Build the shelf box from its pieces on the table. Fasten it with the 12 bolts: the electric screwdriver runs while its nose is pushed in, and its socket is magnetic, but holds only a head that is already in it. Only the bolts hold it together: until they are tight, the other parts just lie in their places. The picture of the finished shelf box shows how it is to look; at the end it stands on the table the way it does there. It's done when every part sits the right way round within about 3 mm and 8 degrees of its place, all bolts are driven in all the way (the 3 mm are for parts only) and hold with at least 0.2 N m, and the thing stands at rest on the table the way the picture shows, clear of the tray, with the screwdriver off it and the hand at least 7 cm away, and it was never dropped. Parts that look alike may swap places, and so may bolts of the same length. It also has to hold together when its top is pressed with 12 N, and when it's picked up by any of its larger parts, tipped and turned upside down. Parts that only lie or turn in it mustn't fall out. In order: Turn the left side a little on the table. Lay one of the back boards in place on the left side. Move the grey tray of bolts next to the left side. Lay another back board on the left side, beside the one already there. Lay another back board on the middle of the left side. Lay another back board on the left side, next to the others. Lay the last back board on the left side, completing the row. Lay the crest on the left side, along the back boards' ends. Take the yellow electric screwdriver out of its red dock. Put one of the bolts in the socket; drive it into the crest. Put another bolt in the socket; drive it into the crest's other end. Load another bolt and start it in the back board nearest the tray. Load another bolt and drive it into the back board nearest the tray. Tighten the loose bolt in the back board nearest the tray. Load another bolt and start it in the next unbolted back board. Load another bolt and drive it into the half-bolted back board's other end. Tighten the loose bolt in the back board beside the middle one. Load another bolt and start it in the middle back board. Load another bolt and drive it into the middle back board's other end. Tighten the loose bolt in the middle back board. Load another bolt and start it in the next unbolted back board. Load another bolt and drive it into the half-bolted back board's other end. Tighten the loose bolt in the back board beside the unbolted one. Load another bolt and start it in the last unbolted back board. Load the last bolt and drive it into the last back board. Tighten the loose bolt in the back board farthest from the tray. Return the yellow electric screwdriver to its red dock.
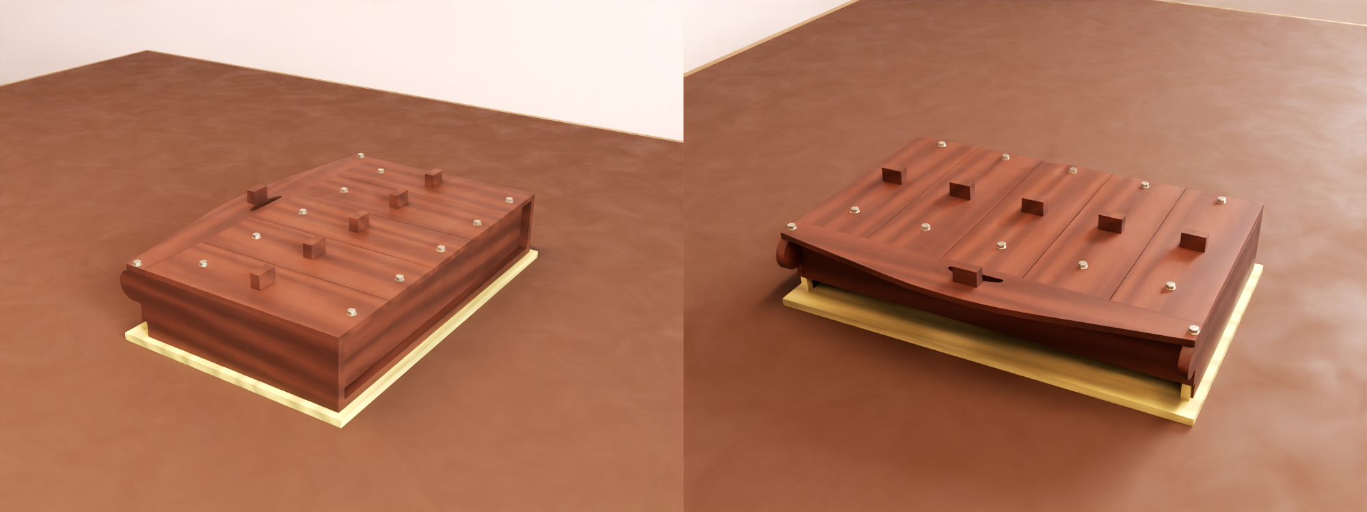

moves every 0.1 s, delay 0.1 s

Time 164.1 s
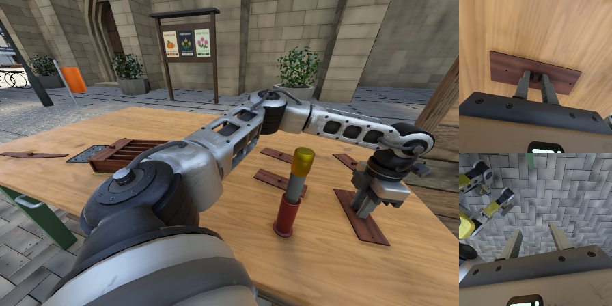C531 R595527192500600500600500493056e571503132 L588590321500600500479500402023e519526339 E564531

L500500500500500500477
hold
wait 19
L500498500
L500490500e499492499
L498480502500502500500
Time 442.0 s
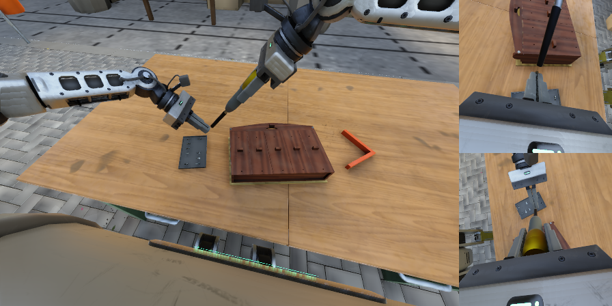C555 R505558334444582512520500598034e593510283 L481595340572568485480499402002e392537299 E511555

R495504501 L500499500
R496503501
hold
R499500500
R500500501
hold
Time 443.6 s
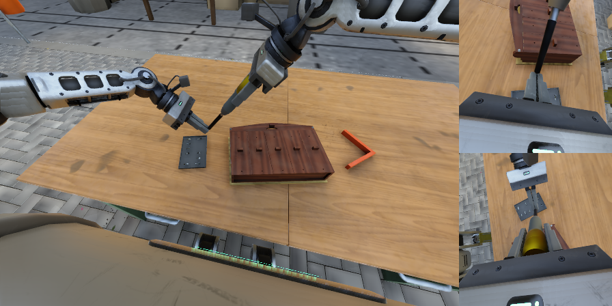C555 R502561335444582511520500598034e591511286 L480595340571568485481499402001e392537299 E511555

hold
hold
R501499500
R503497499
R502497500
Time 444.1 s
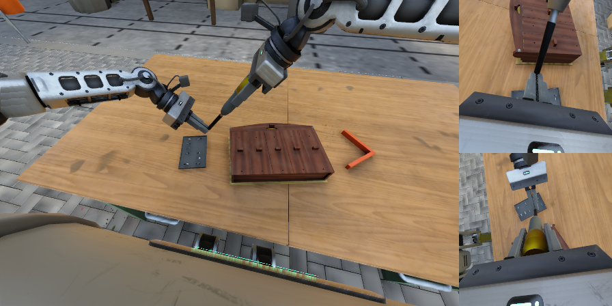C555 R503561335444582511520500598034e591511285 L480595340572568485481499402002e392537299 E511555

R500499500
hold
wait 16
R500499500
L500500500500500499514
L500500500500500500512
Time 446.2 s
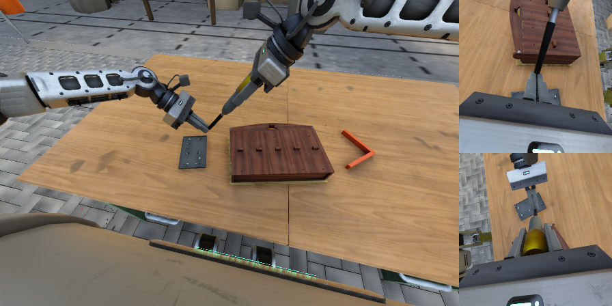C555 R503560335444582511520500598034e591511285 L480594340572568485480500402002e392537299 E511555

L500501500500500500500
hold
R501498500 L499499500
R503492499500500498500 L494495501500500501500
R506485499499500495500 L489492500500500503500
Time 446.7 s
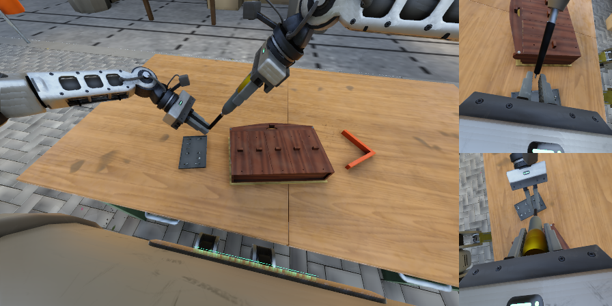C555 R504560335444582511520500598034e591511285 L480594340572567485480499402014e392537299 E511555

R506482499498500489500 L488501496501499511500
R505483501496500482500 L489513491501498520495
R503488506496500478500 L491520490502496525500e508482509
R502495509496500477500e453479509 L491522491503496526500
R503505507496500478500 L490523491504496527504e516485515
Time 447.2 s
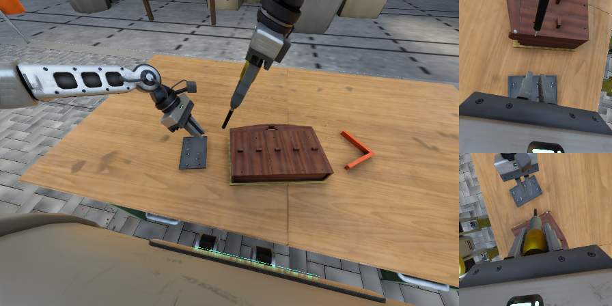C555 R506554336471596506520500598034e581502287 L474600337549587490485497401014e393533300 E511555

R504513504496500480500e461499507 L487524490504495527500
R504511502498500485500 L488520493504495525500e523487518
R503511499498500490500e482504502 L488520494503496522500
R502503500500500495500 L493513498503497516500e520494513
R501502499 L495511497502498511500
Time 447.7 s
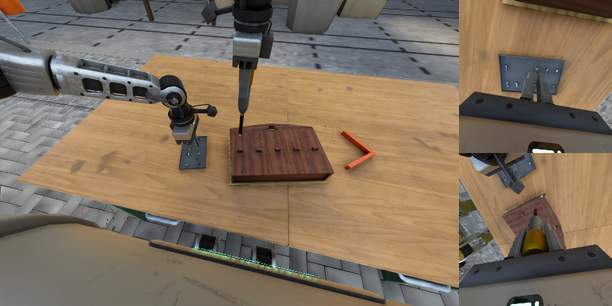C555 R508558338500600500520500598034e563496291 L468610333507600499494499400008e403525308 E511555

R500497500500500500500 L498503500
hold
L500501500
R500500500
hold
hold
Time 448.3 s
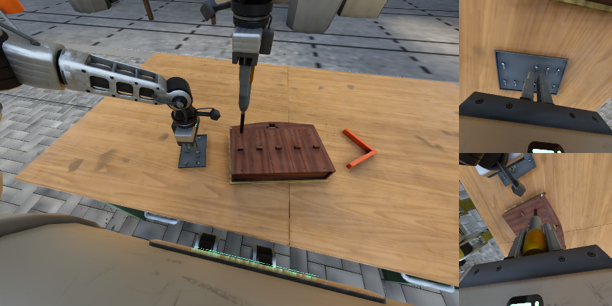C555 R508556338500600500520500598034e562496291 L467611333500600500495500400008e407524310 E511555

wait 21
R498500500 L500503500
R495503501 L499509500
R495505501 L499513500
R497506500 L499511500
R499505500 L500506500
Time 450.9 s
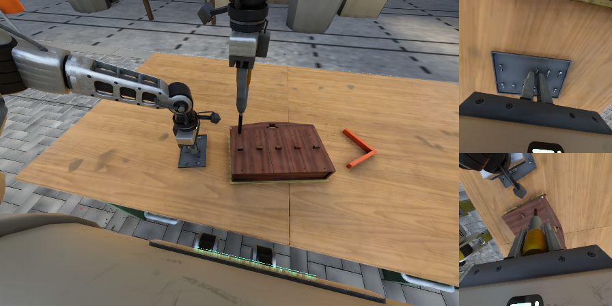C555 R507558338500600500520500598034e561497291 L467614333500600500495500400008e407525311 E511555

R500504500 L501503500
R500504500 L501501500500500500503
R500504500 L500500500500500500503
R500502500 L501500500500500500503
L502500500500500500503
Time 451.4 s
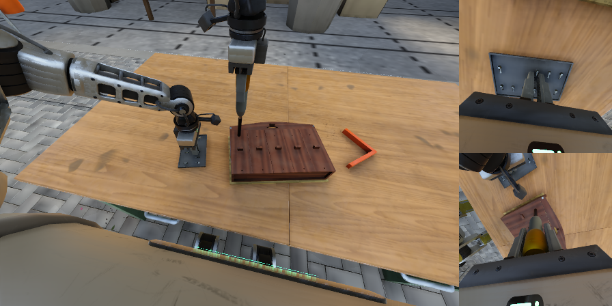C555 R506561338501600500520500598034e561499292 L467616333500600500495500400008e408526311 E511555

L503500499500500500496
hold
L501501500
L501501500
L501501500500500500495
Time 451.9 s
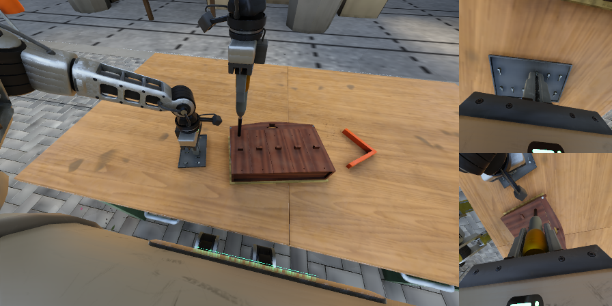C555 R506561338501600500520500598034e561499292 L468616333500600500495500400004e409527311 E511555

hold
hold
R500500500
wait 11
R500501500
R500503500
R500505500
R500505500
hold
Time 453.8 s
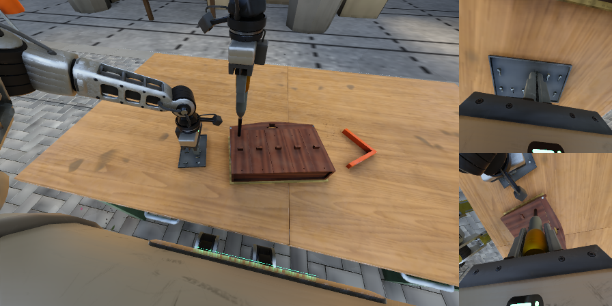C555 R506561338501600500520500598034e561499292 L468616333500600500495500400002e409527312 E511555

R500504500
hold
hold
hold
hold
